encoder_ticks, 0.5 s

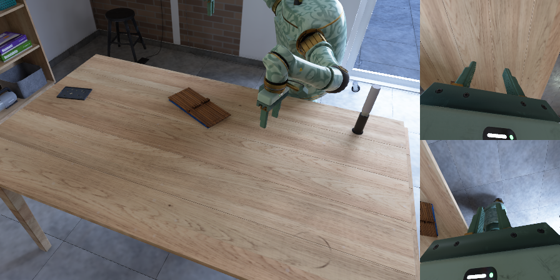R joints 128 60 -91 104 156 -134 -58, 490 -320 267, 1 0 -100, -45 -89 0, 27. L joints 156 83 -113 70 161 -165 13, 400 642 288, 0 -1 -100, 73 69 0, 60. Torso joints 202. Base. Camera 681 1431 948, -8 -73 -68, -99 10 1
3505,2733,1012,3229,3819,527,1386,27,3822,2990,763,2843,3875,176,2196,60,202,0,0,2048

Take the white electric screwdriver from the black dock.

3504,2733,1013,3229,3818,529,1384,27,3821,2990,763,2842,3874,176,2195,60,202,33,-66,2184
